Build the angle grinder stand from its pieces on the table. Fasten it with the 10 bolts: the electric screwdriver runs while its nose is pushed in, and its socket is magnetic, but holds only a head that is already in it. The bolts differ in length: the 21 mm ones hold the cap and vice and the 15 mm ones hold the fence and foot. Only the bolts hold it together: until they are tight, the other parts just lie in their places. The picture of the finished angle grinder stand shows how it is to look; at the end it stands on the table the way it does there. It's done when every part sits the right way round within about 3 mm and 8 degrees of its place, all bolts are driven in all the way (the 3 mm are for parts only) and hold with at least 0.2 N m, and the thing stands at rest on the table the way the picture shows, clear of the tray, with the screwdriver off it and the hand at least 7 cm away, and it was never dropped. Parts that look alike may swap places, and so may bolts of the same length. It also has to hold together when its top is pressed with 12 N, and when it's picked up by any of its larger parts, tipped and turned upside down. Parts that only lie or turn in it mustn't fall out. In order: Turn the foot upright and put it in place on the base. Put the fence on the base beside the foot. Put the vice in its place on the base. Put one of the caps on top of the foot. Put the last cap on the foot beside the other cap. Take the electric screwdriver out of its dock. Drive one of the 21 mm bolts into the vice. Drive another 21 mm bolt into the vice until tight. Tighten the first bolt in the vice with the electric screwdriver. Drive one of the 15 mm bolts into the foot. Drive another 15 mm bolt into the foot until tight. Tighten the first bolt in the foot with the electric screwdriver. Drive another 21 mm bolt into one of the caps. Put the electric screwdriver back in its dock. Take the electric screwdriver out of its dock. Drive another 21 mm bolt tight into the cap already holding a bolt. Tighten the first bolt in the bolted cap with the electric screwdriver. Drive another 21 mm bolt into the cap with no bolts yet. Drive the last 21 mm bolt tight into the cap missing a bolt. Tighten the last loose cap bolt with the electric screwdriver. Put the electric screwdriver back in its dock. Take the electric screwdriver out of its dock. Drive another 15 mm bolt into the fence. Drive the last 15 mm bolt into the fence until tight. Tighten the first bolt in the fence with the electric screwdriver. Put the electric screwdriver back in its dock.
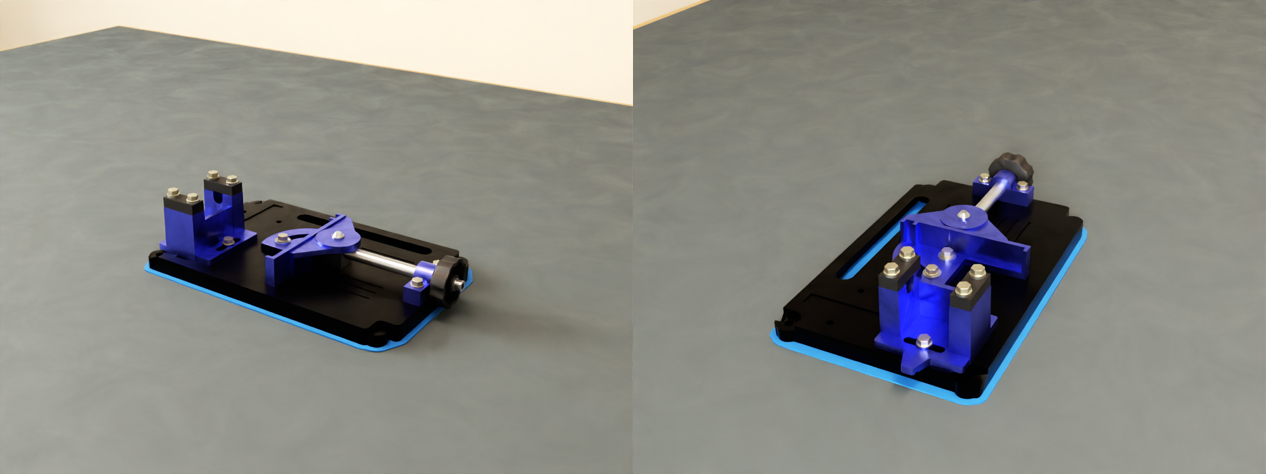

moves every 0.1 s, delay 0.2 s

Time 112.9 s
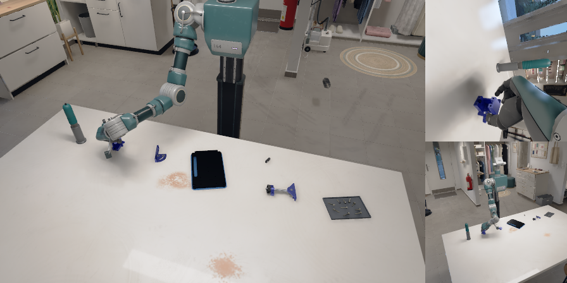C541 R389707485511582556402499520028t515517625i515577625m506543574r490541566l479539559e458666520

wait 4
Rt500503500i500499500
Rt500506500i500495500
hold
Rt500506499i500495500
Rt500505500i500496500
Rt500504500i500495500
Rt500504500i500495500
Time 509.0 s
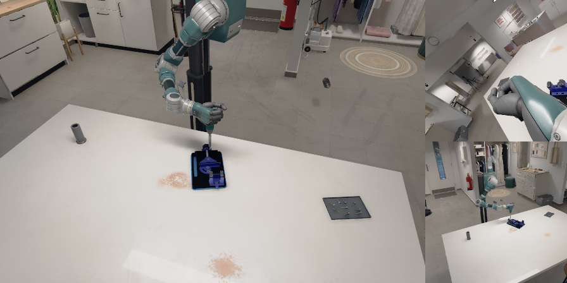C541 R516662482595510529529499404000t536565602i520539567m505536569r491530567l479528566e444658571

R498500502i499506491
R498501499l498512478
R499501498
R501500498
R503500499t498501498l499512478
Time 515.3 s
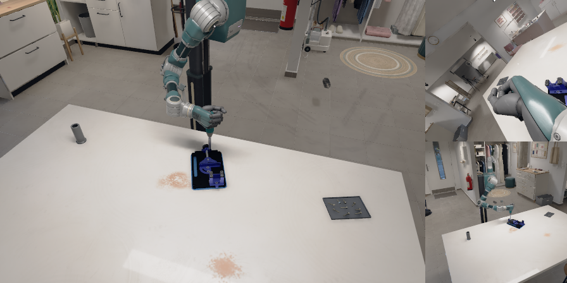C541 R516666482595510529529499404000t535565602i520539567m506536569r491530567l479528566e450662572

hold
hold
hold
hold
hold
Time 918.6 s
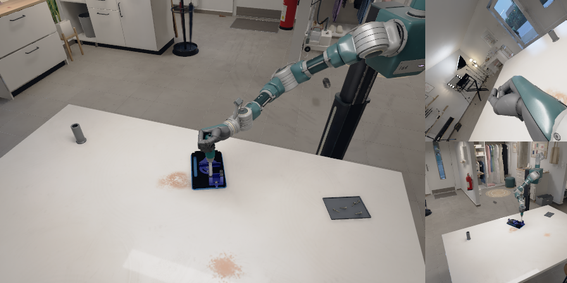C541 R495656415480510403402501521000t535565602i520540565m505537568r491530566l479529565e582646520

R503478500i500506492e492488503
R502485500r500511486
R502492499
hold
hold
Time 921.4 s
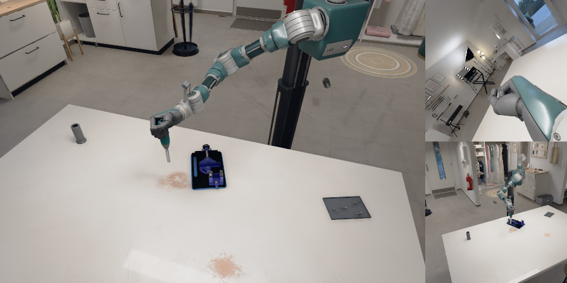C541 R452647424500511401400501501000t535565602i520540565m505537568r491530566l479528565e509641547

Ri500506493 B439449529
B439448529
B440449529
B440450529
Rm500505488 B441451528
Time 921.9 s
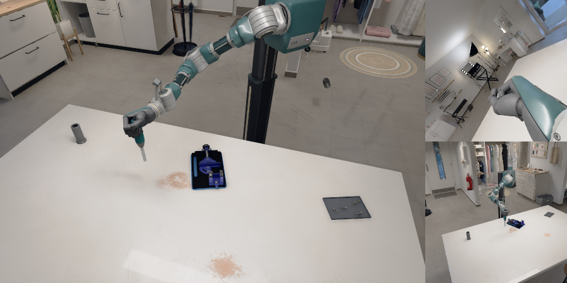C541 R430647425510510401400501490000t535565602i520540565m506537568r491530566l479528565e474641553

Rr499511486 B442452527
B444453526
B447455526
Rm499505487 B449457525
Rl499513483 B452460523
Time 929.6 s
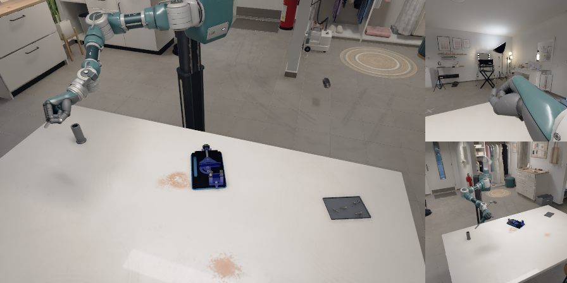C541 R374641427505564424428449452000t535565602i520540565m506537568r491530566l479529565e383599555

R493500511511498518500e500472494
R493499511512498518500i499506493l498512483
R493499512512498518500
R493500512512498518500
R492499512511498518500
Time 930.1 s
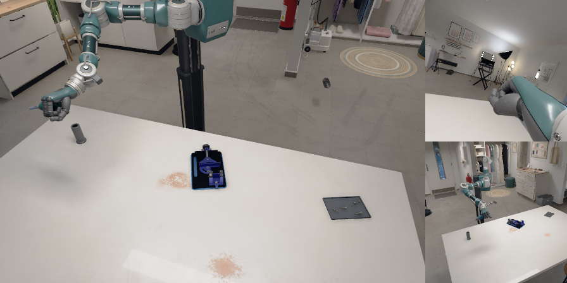C541 R369641433486576437448440440000t535565602i520540565m505537568r491530566l479528565e383585554

R492499512511497518500
R492498513512497517500e505477493
R491498513512497517500e506476491
R491499513512498517500l499513483
R491498513512497518500
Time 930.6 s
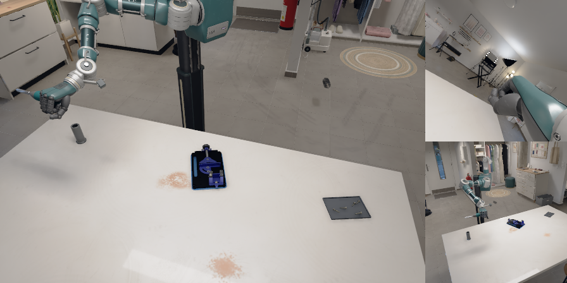C541 R363642440465579450469440426000t535565602i520540565m505537568r491530566l479528565e385574553

R492498513512497517500
R492496513512497517500e508481490
R491496513512497517500e508481489
R491496513512497517500e508482488
R490495514512497517500
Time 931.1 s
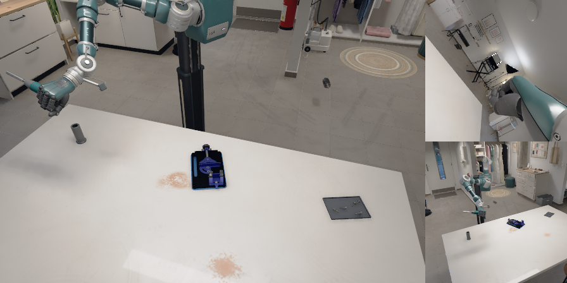C541 R357641447444574463490450414000t535565602i520540565m505537568r491530566l479529565e388563550

R491496514512497517500e509484487
R491496513512497516500
R492497512512497516500
R492495513512497516500
R491495514512497516500e510487486
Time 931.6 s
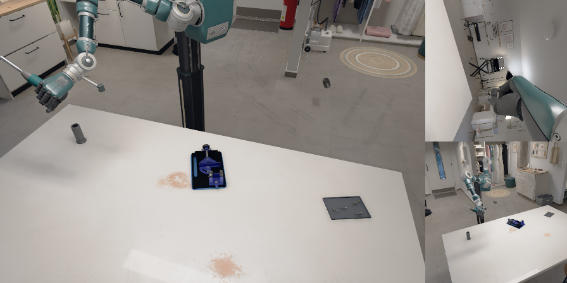C541 R351639454426562473507467406000t535565602i520540565m505537568r491530566l479529565e393555545

R491494514512497516500l499512482
R491494513512497516500
R492494512513497516500m499505488r499510486
R492494512513497516500
R493494512513497515500
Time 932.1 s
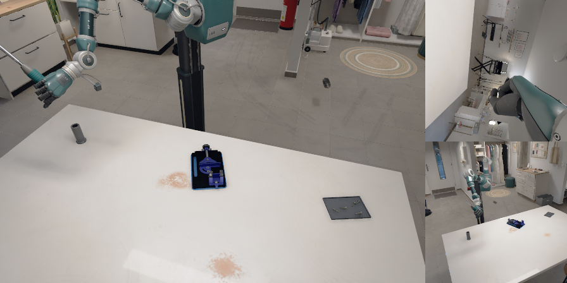C541 R345636460412543479519491402000t535565602i520540565m505537568r491530566l479528565e398548540

R493493512512497515500
R492493512512497515500
R492493512512496515500e509495483
R493493512513496515500
R494493512513497515500i500506492
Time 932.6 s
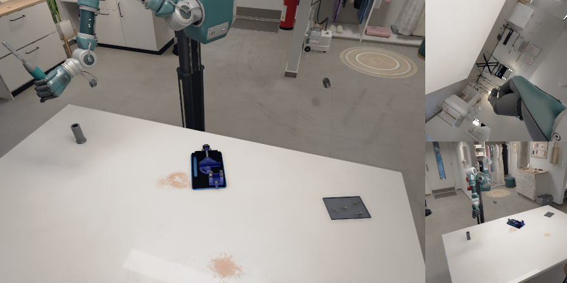C541 R340633466404522481523518405000t535565602i520540565m505537568r491530566l479528565e403543534

R494493511513497515500m500505487
R494493511513497515500
R494492511512497515500
R495493510512497514500
R495493509513497514500
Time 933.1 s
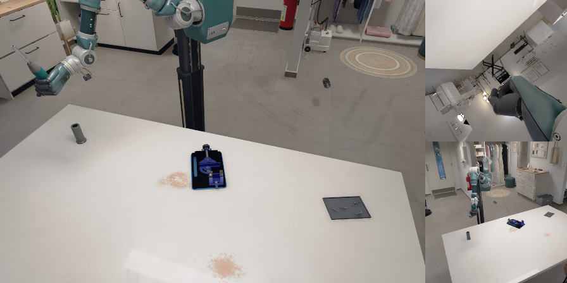C541 R336629472403500478520546413000t535565602i520540565m505537568r491530566l479528565e408541526

R496493509513497514500
R496493509513497514500
R496493509513497514500
R496492509513497514500
R496493509513497514500
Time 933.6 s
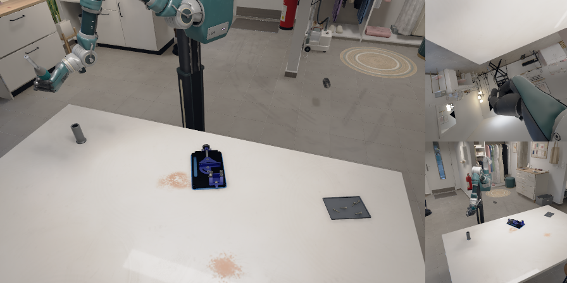C541 R333625476406481470510568427000t535565602i520540565m505537568r491530566l479528565e412541519

R497493509513497514500r500511486e507508482
R497493508513497514500i500506493
R498493507513497514500
R498494507513497513500
R498495507513497513500m500505487
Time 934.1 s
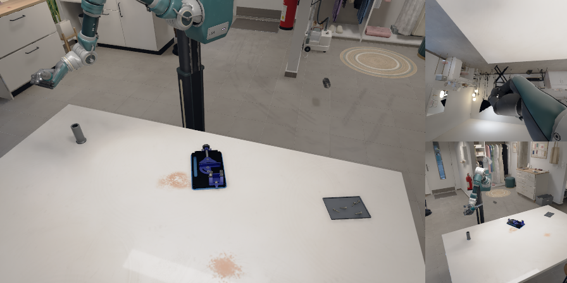C541 R331622479416466458493584446000t535565602i520540565m505537568r492530566l479528565e416543511

R498496506513497513500
R499496506513497514500r499510486
R499496505513497514500
R499496505514497513500i500506493
R499497505514497513500
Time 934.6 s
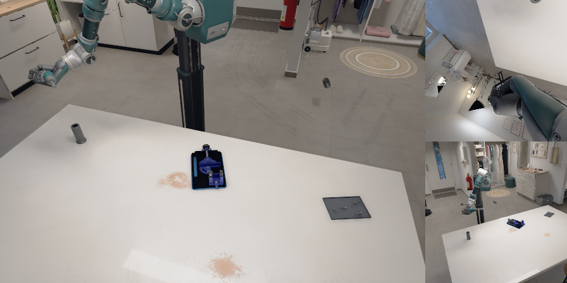C541 R330620481428458445474590466000t535565602i521541565m505537568r491530566l479528565e418548505

R500497505513497514500
R501498505513497513500i500506493
R501498504513497513500r498510485
R501499504514498513500
R501500504514498514500i499506494
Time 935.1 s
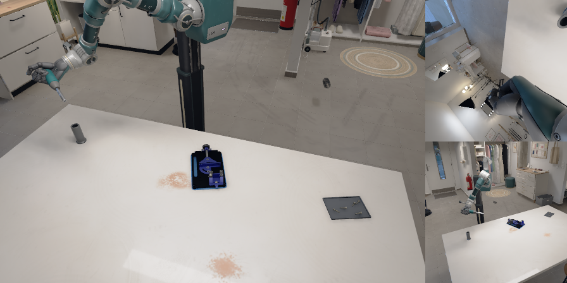C541 R330619483442457430453587486000t535565602i521541564m505537568r491530566l479528565e419553500

R501500503514497514500
R502501503514497513500
R502502503514498513500
R503503503514498513500
R503503503514497513500r499510486
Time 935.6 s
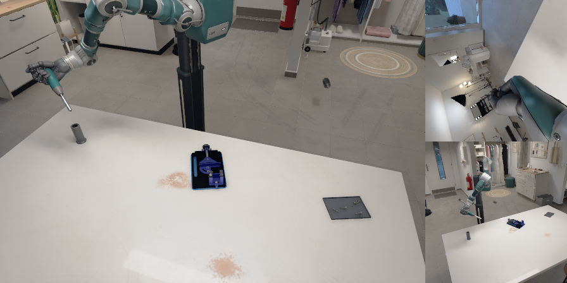C541 R331620484456464418433574503000t535565602i521541564m505537568r491530566l479528565e419559496

R502503503514497513500
R502502502510498510500
Ri498506494
Rr500510486
Rm501505488
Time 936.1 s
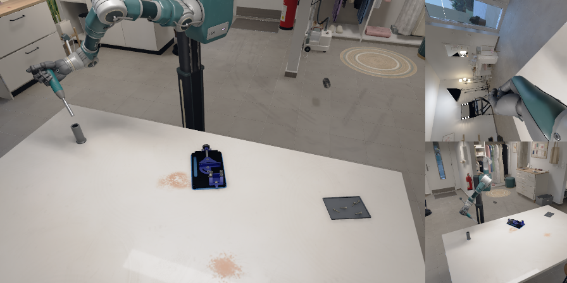C541 R332623484466472410420558513000t535565602i521541564m505537568r491530566l479528565e418564494

hold
R501499501501500500500
R501500501503500501500
R502503502507499506500
R502505502512498511500
R502507502515498513500
R503508501515497514500
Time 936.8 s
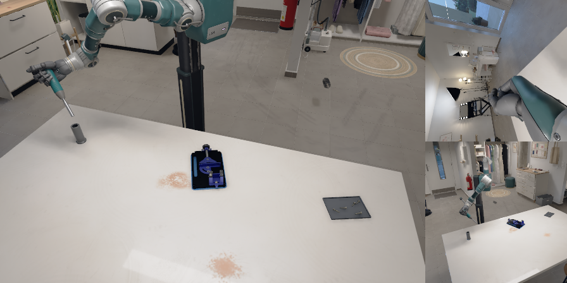C541 R332624485468476408416552516000t534565602i521541564m506537568r491530566l479528565e418566493

R504509501514497514500i498507494
R504510501514498514500m500505487l500513482
R504511501515498513500
R504512501515498513500
R503514500514498513500
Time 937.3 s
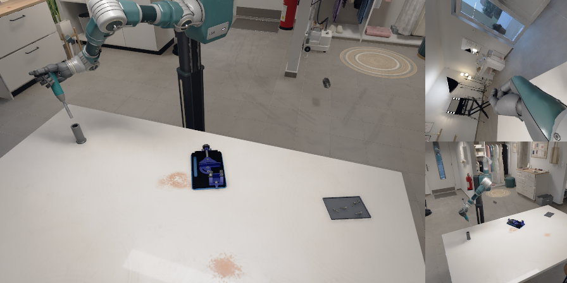C541 R333629485476493403406525522000t534565602i521542564m506537568r491530566l479529565e416572493

R503516499513498512500r499510485
R502518499510499509500l499512482
R502518500506499505500
R502516501
R502513501501500500500i497507494
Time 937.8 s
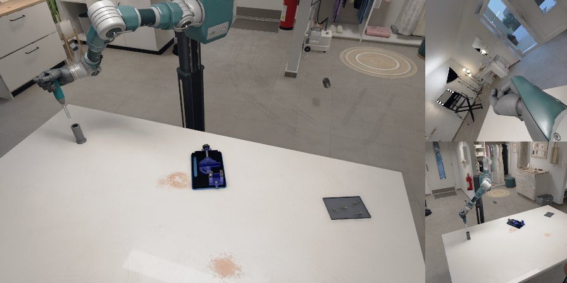C541 R334638484479509403402501522000t534565602i521542564m506537568r491530566l479529565e413578493

R502507502
hold
R501498500501500500500
hold
hold
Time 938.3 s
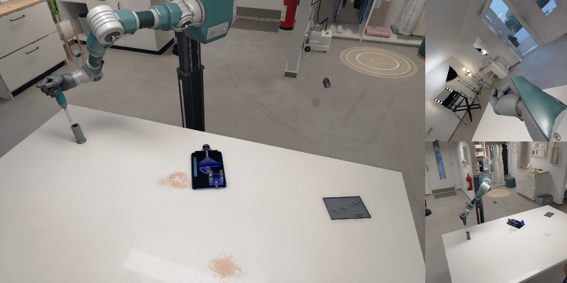C541 R334643485479510403402500521000t534565602i521542564m505537568r491530566l479529565e412580494

hold
hold
Rl499512482
R502499501
Rm500505487
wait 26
R503499501i496507493
R505499501
R507499500
R508500500r500511486
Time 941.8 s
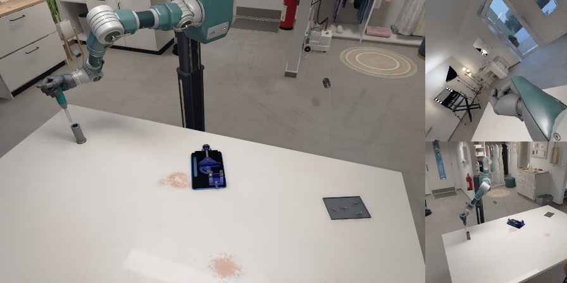C541 R335643485479510403402500521000t534565602i521541564m505537568r491530566l479528565e412580494

R508500500500500501500m501505487
R506501501
R504503501
R502505501
R501505500
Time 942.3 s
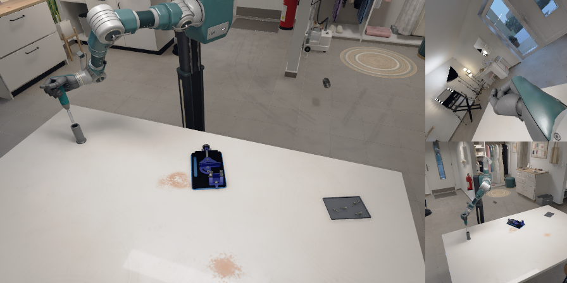C541 R338644485479509403402499521000t534565602i521542564m506537568r491530566l479528565e412580494

R501505500
R501505500
R501505501
R501505500
R501505500
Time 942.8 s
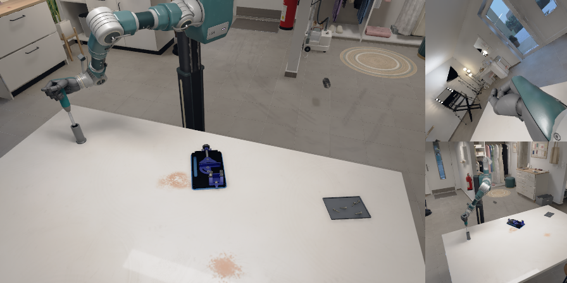C541 R338648484479509403402499521000t534565602i521542564m506537568r491530566l479528565e411582495

R501504500
R501503502
R502501502m500505487
R502500501
Rr499510485
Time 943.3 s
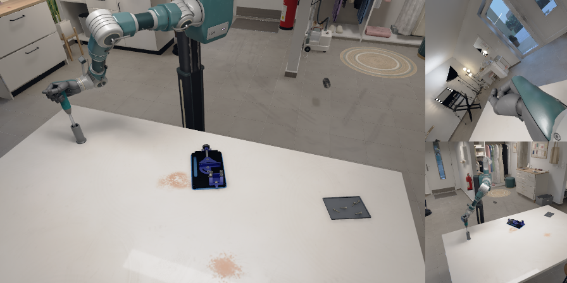C541 R338650484479509403402499521000t534565602i521542564m506537568r491530566l479528565e410584495

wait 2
Ri496507494
R501502501
R501507501
R501515501
R501520501
R502523501501500499500
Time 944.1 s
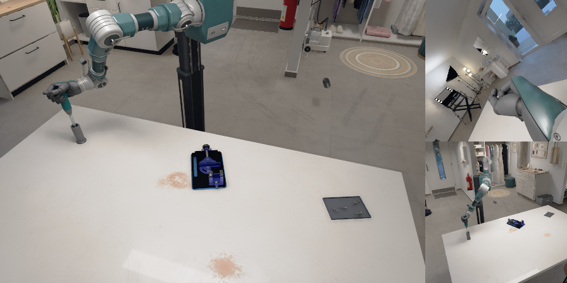C541 R338652484479509403402499521000t534565602i521542564m505537568r491530566l479528565e408586496

R502521501
R502519501l500513482
R501516502
R501509501r500510485
hold
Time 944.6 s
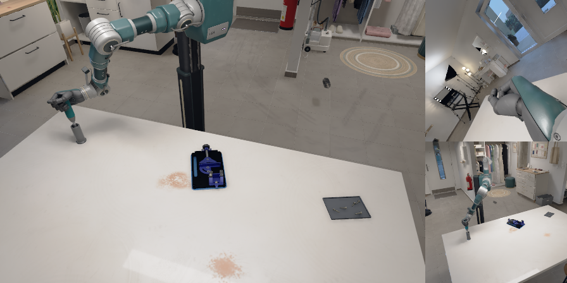C541 R338663485479509403402500521000t534565602i521542564m505537568r491530566l479529565e405594499

R502499500
hold
hold
hold
R501499501
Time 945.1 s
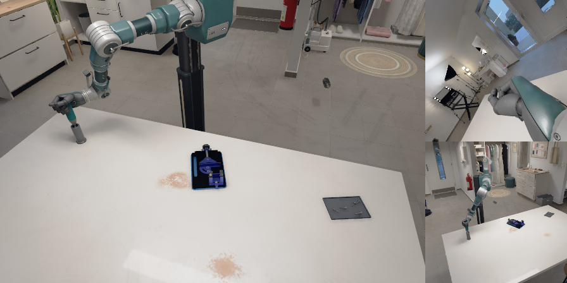C541 R338665485479509403402500521000t534565602i521542564m505537568r491530566l479529565e405595500

R501501501l499512482
R501502501
R502503500
R502503500m501505487
R502504500
R501504500
R501504500
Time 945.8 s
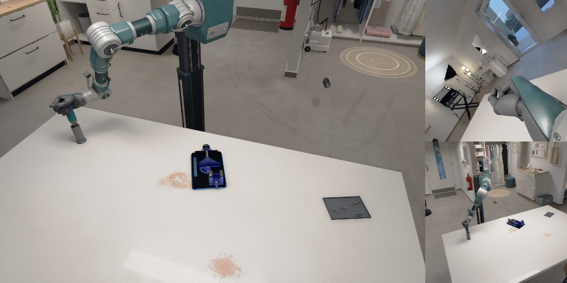C541 R338667485479509403402500521000t534565602i521542564m505537568r491530566l479529565e404596500

R501499500
R501498501
R501498501
hold
Rm500505487
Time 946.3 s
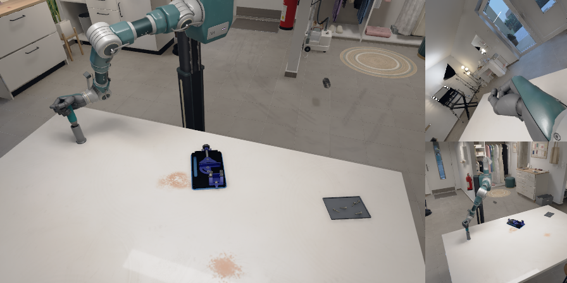C541 R338668485479510403402500521000t534565602i521542564m506537568r491530566l479529565e404596500

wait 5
R501497501i496507493
hold
hold
R502498500
hold
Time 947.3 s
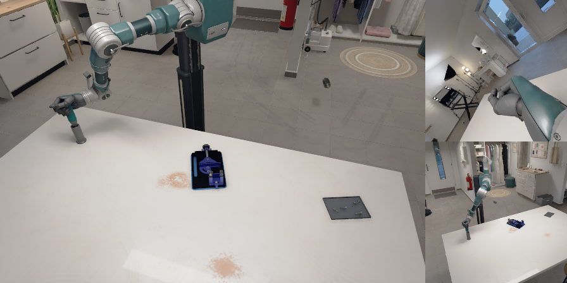C541 R338667485479509403402500521000t534565602i521542564m505537568r491530566l479529565e404596500

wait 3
R502499499
R503500497
R503500496
R502501498r499510485
R502502500
